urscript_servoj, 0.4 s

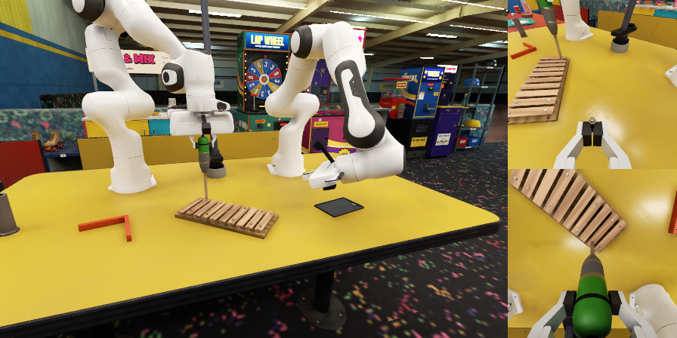R joints 35 -19 11 156 6 43 41, 332 -87 226, 0 0 -100, 1 -100 0, 36. L joints 6 31 -8 119 43 95 19, 460 234 127, -66 -66 -35, -71 70 1, 2. Camera 1155 -174 401, -91 29 -30, 30 95 1
servoj([0.6032, -0.3346, 0.1939, 2.7252, 0.0992, 0.7446, 0.7095]) # right
rq_move(140) # right
servoj([0.1112, 0.5346, -0.1421, 2.0777, 0.7496, 1.6566, 0.3272]) # left
rq_move(250) # left

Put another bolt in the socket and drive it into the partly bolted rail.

servoj([0.6035, -0.3356, 0.1934, 2.7240, 0.1004, 0.7482, 0.7090]) # right
rq_move(255) # right
servoj([0.0203, 0.4520, -0.1417, 2.3241, 1.1457, 1.5756, 0.3157]) # left
rq_move(255) # left
